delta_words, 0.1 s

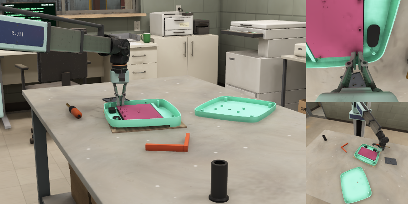R -141 429 1792, 0 100 0, -98 -1 -21, 4. Base. Camera 473, 0 23 97, 100 1 0

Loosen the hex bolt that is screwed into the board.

R away 1 tipaway 0 close 4 B500500500
